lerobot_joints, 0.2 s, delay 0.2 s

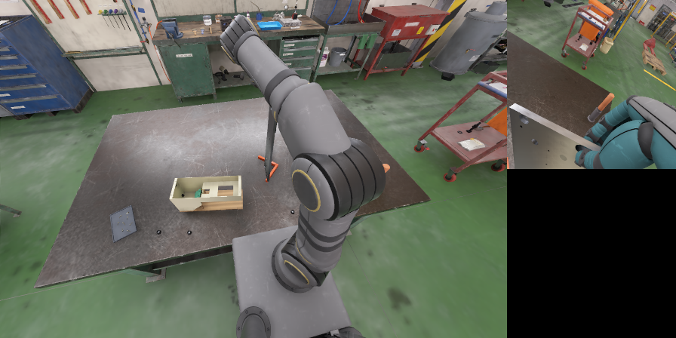R joints -35 5 -22 80 -35 96 113, 450 -14 1247, 24 2 -97, -14 -99 -5, 2, tips 12 33 103, 15 47 104, 3 48 105. Torso joints 588. Base. Camera 13 143 1551, 58 -12 -81, -20 -98 0
{"j1.pos": -35.3, "j2.pos": 4.5, "j3.pos": -22.4, "j4.pos": 80.2, "j5.pos": -34.8, "j6.pos": 96.1, "j7.pos": 112.5, "grip.pos": 2, "thumb_x.pos": 11.6, "thumb_y.pos": 33.3, "thumb_z.pos": 103.4, "index_x.pos": 15.3, "index_y.pos": 47.0, "index_z.pos": 104.3, "middle_x.pos": 2.8, "middle_y.pos": 48.1, "middle_z.pos": 104.9, "t1.pos": 588.1, "forward.pos": 0.0, "left.pos": 0.0, "turn_left.pos": 0.0}

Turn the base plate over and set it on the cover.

{"j1.pos": -35.3, "j2.pos": 4.5, "j3.pos": -22.4, "j4.pos": 79.8, "j5.pos": -34.8, "j6.pos": 96.4, "j7.pos": 112.3, "grip.pos": 0, "thumb_x.pos": 16.0, "thumb_y.pos": 57.2, "thumb_z.pos": 90.6, "index_x.pos": 16.9, "index_y.pos": 30.7, "index_z.pos": 96.7, "middle_x.pos": 3.7, "middle_y.pos": 41.0, "middle_z.pos": 101.6, "t1.pos": 588.4, "forward.pos": -1.4, "left.pos": 118.1, "turn_left.pos": 0.1}
